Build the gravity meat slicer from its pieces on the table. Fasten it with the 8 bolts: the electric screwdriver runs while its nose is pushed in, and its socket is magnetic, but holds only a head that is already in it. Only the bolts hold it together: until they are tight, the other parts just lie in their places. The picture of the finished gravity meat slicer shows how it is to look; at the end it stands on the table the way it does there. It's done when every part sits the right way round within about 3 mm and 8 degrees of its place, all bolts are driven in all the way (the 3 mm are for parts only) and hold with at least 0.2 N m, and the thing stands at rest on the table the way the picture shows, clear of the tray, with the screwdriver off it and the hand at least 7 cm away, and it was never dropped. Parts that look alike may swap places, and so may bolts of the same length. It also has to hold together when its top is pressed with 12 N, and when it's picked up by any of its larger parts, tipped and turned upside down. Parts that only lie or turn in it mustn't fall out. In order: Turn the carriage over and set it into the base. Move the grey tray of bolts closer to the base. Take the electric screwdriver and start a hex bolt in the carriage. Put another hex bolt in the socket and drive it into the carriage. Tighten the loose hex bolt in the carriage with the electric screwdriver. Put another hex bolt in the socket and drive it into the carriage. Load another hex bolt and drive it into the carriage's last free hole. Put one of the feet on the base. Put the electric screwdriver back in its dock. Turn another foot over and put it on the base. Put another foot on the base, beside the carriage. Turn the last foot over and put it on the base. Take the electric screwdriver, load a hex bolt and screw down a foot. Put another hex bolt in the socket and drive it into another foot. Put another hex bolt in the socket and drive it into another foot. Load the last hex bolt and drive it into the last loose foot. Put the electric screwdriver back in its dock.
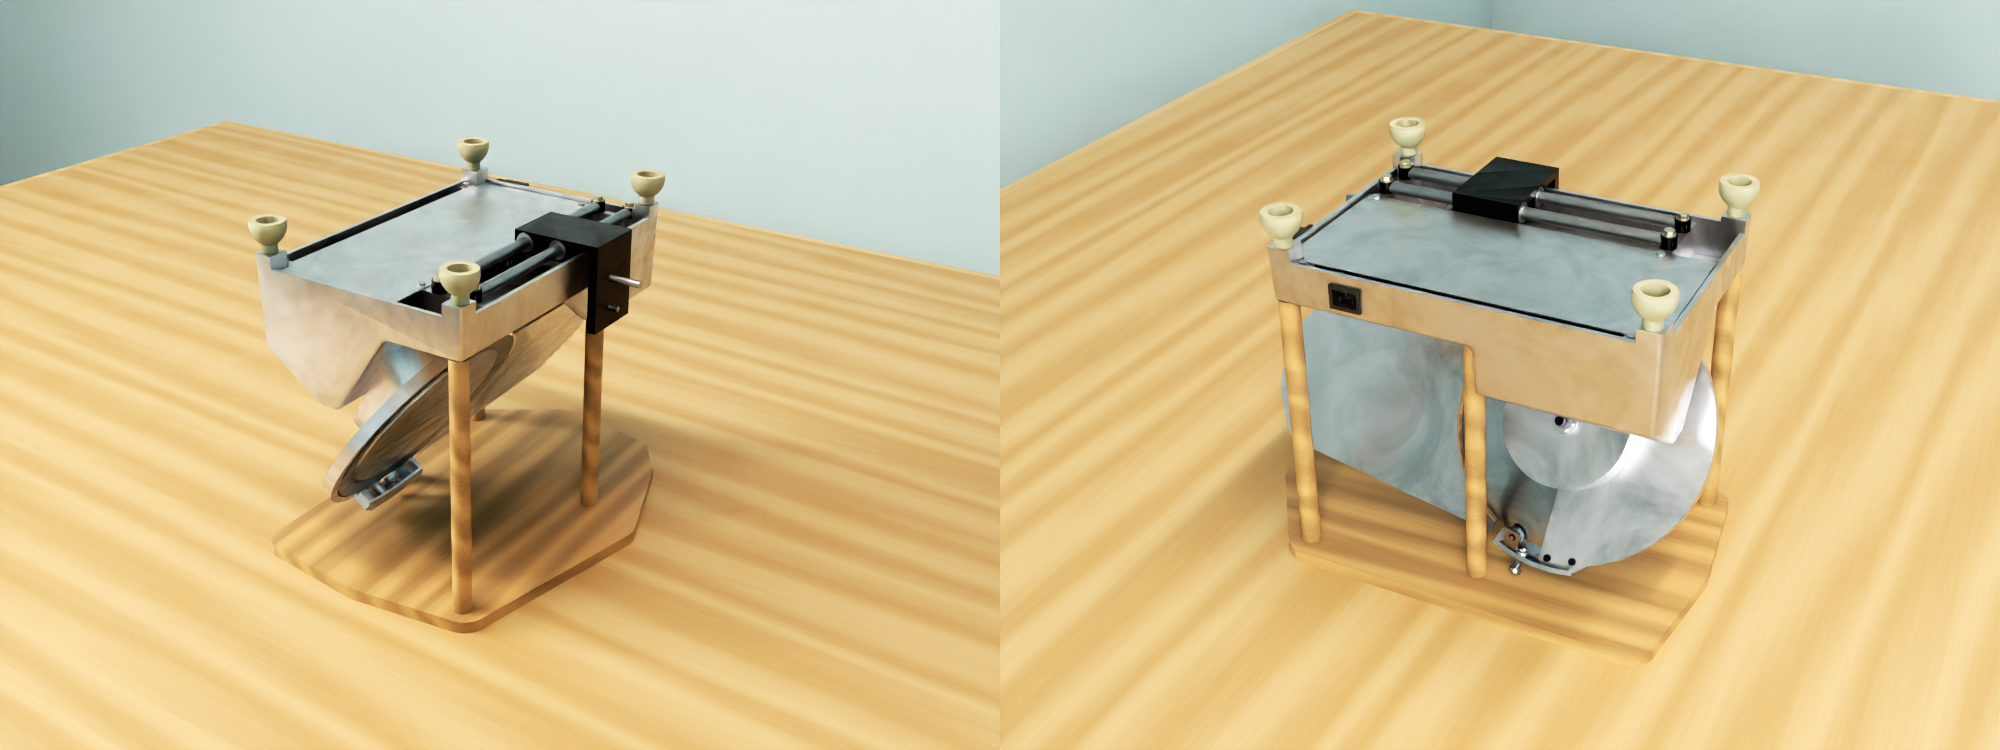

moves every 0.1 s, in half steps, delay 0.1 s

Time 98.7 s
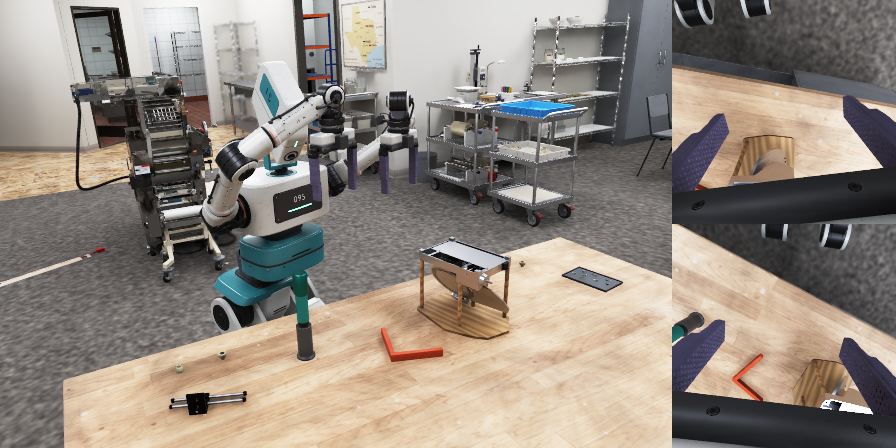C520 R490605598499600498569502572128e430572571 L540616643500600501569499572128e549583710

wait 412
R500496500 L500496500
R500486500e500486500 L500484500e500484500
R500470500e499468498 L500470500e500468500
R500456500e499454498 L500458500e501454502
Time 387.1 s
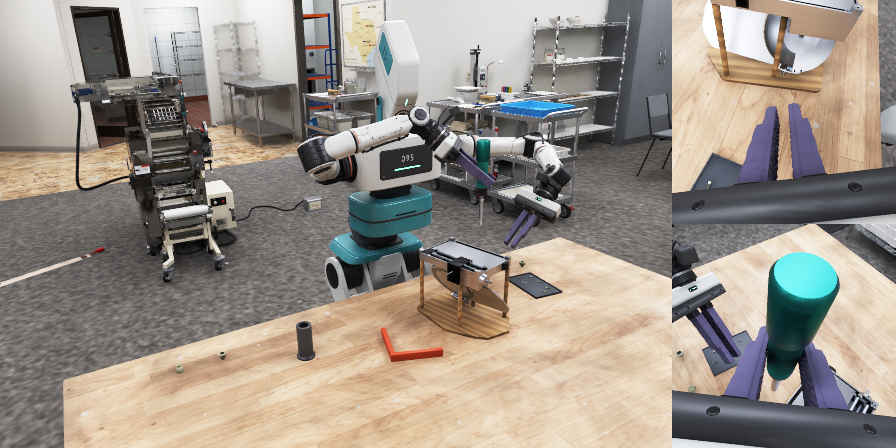C520 R596600596574564478471500404031e480574585 L620657615440570462427471562012e668603715

R413490473 L545566550561460451500
R417504475 L543564548554458451500e491460440
R423520477e416532520 L540562543545460451500
R433532478 L535558538535466458503
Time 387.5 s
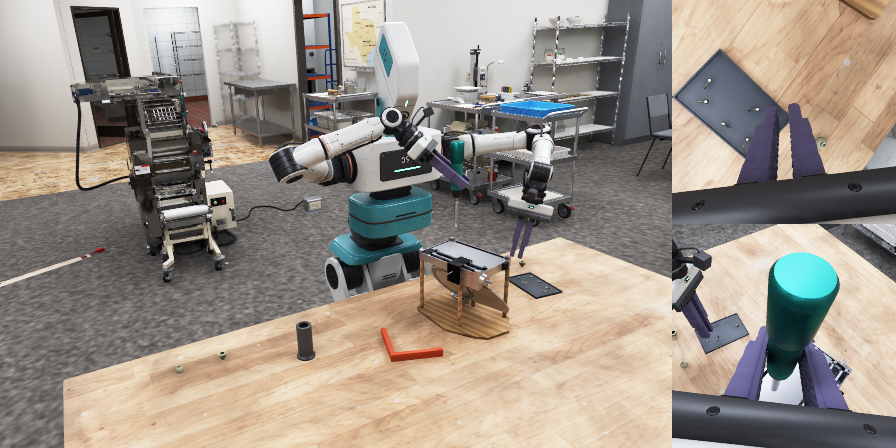C520 R578600590574564478471500404031e461580587 L629672626478597486405482525012e667594706

R445534482 L523554526522476470500
R459534487 L513548518513486483500
R477526493 L507534508506494491500
R489518497 L502520503502498499496
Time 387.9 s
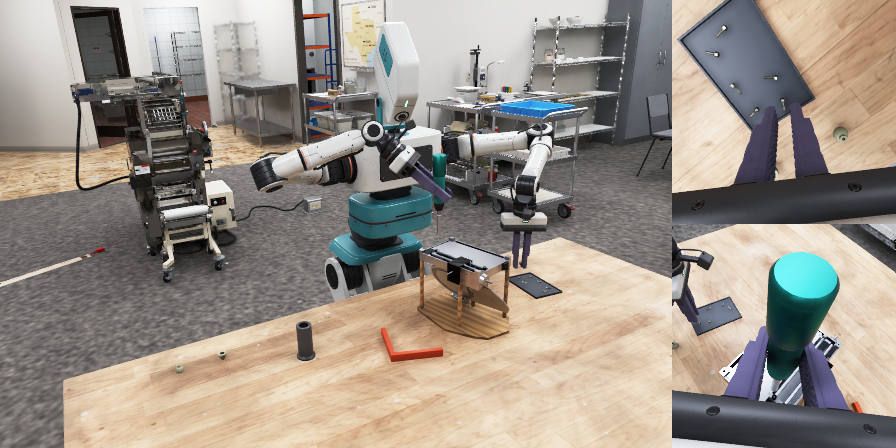C520 R567607586574564478471500404031e447587591 L634682631499600500400499508015e665592695

R496510500 L498508501
R498504501 L498502501500500500500
R500500500 L497500499500500500506
hold
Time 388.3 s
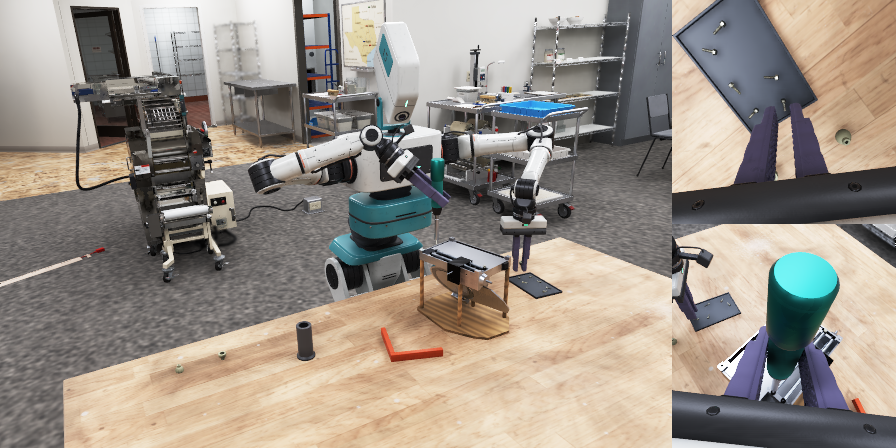C520 R566610586573564478471500404031e445588592 L634684631499600500400499508015e665593694

hold
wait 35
R498500501
R500502500
R499506498
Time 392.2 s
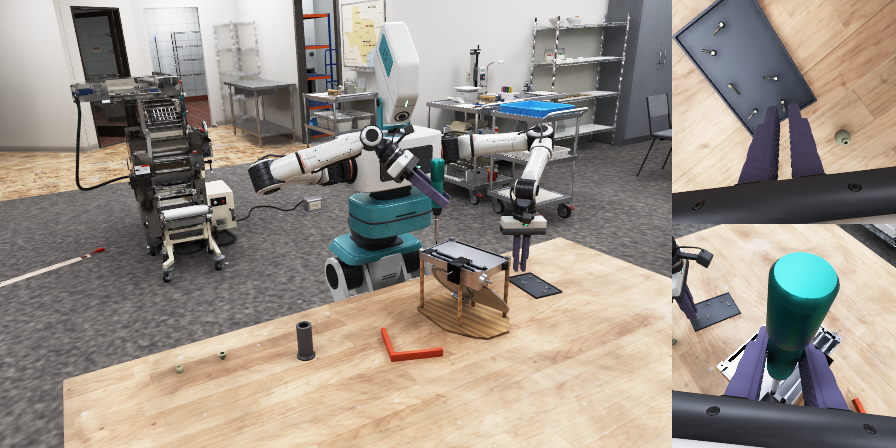C520 R566610586573564478471500404031e445588592 L634684631499600500400499508011e665593694

R500508500
R500508500
R500508500
R500506500
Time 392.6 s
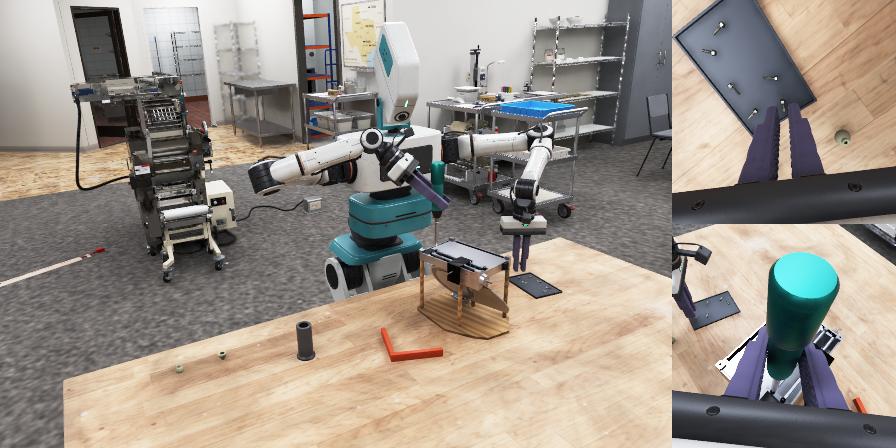C520 R566612586573564478471500404031e445589592 L634684631499600500400499508011e665593694

R501504502
R499504503
R498506501
R499506498
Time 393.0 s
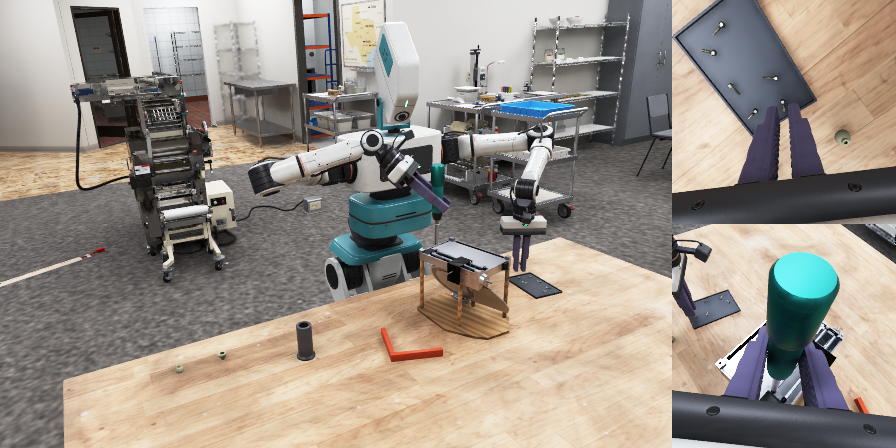C520 R566613586573564478471500404031e444590592 L634684631499600500400499508011e665593694

R500504500
R500504500
R498504501
R498504501
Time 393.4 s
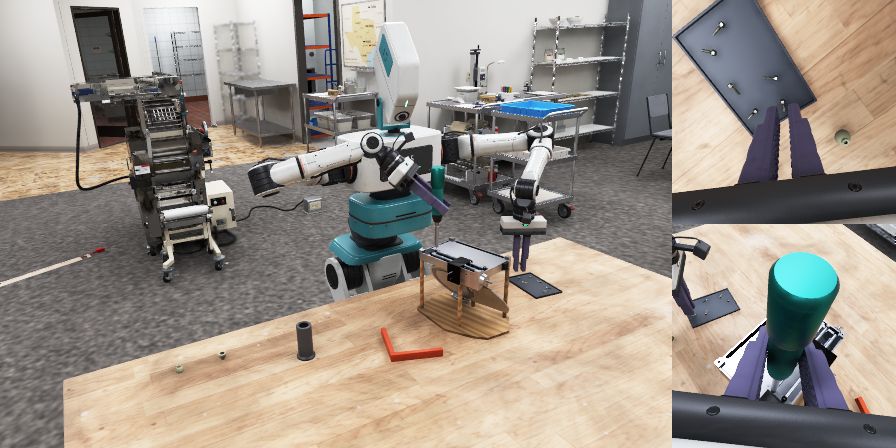C520 R566615586573564478471500404031e444590592 L634684631499600500400499508011e665593694

R500504500
R500504500
R500504500
R500506500
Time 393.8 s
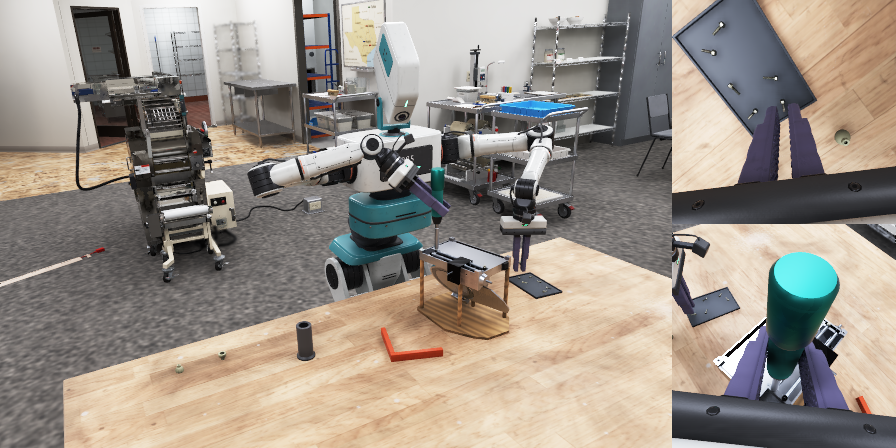C520 R566616586573564478471500404031e444591592 L634684631499600500400499508011e665593694

R500498500
hold
hold
hold
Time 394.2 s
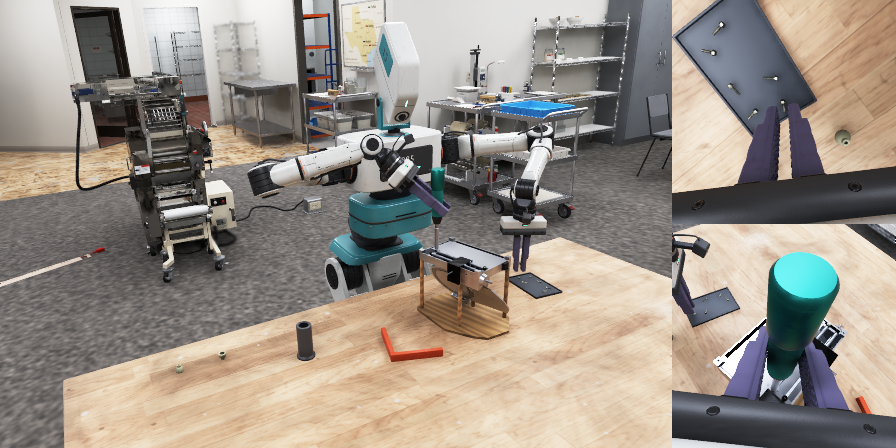C520 R566616586573564478471500404031e444591592 L634684631499600500400499508011e665593694

hold
hold
hold
hold
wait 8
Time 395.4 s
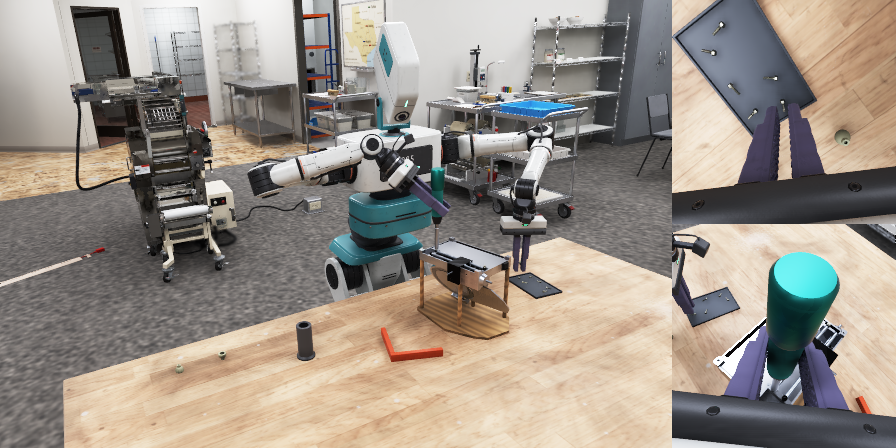C520 R566616586573564478471500404031e444591592 L634684631499600500400499508011e665593694

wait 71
R499500503
R498500501
R501500497
hold
R503500501
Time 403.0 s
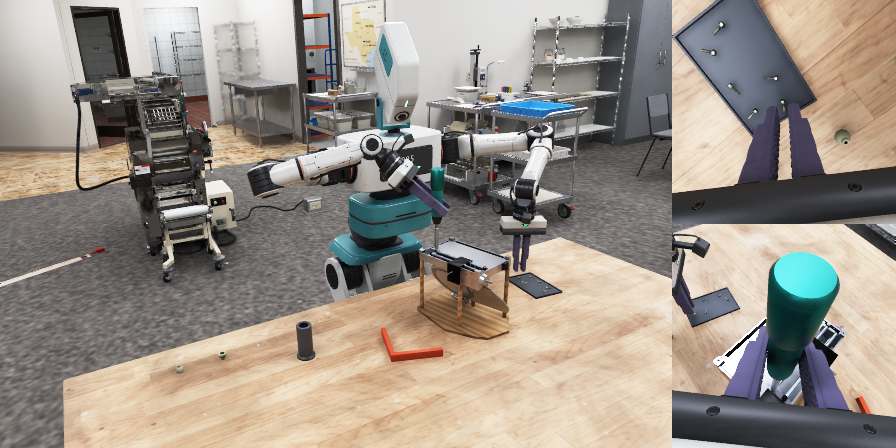C520 R566616586573564478471500404031e444591592 L634684631499600500400499508011e665593694

R501500502
R499500498
hold
R502502499
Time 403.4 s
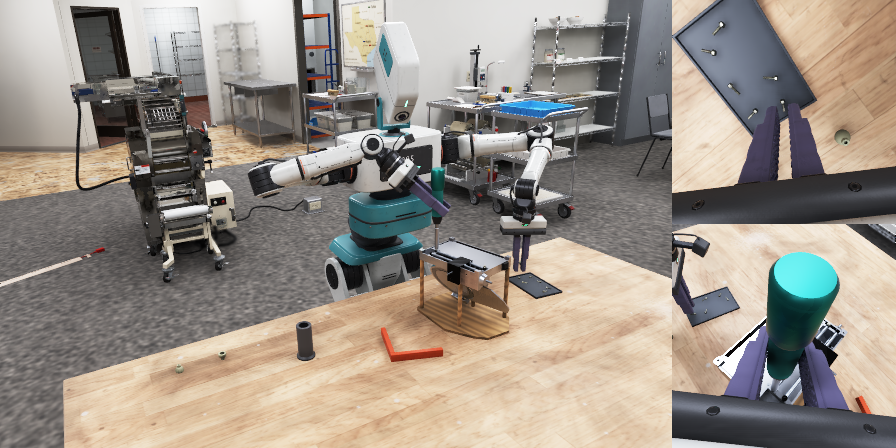C520 R566616586573565478471500404031e444591592 L634684631499600500400499508011e665593694

R503502501
R501502502
R498502501
hold
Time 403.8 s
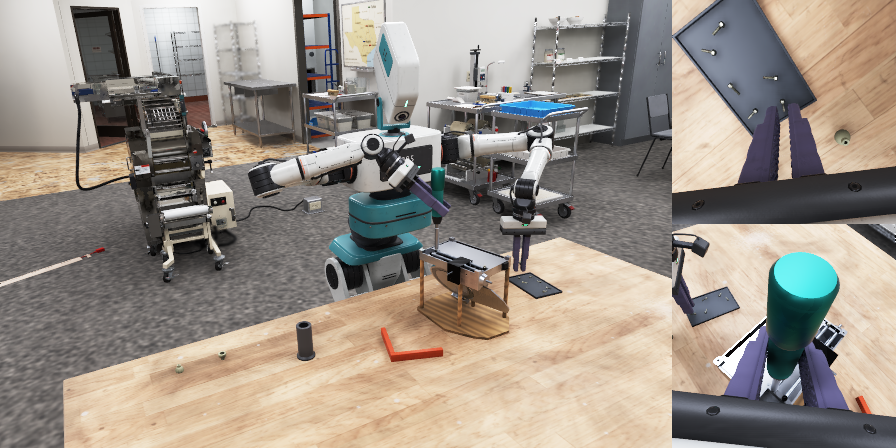C520 R566616586573565478471500404031e444591592 L634684631499600500400499508011e665593694

R502504499
hold
R502502499
hold
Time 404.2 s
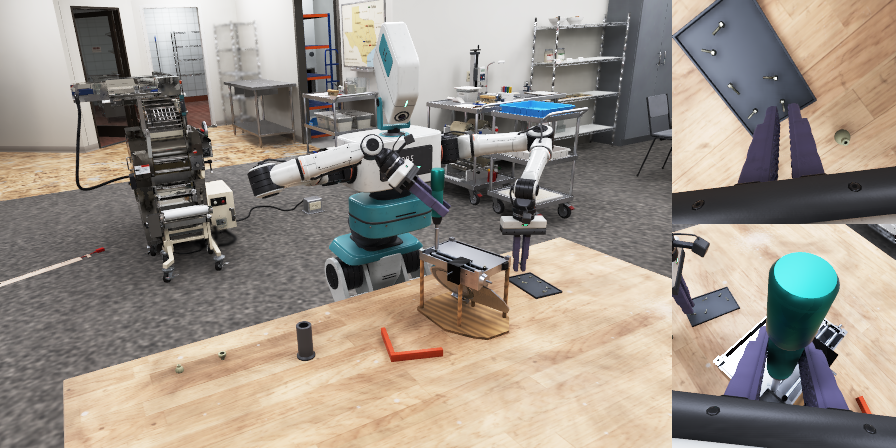C520 R566616586573564478471500404031e444591592 L634684631499600500400499508011e665593694

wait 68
R502506499
R502508499
hold
R500508500
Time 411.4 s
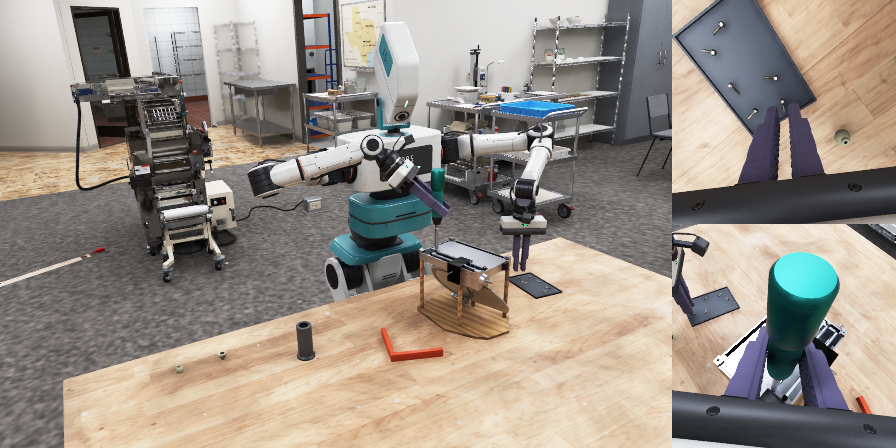C520 R566616586573564478471500404031e444591592 L634684631499600500400499508011e665593694

hold
R502508499
hold
hold
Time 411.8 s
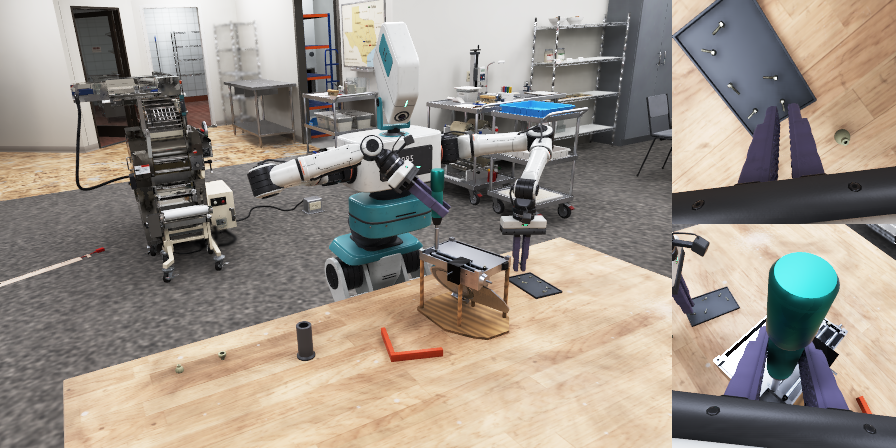C520 R566617586573564478471500404031e444591592 L634684631499600500400499508011e665593694

hold
hold
Re506530491
R502508499
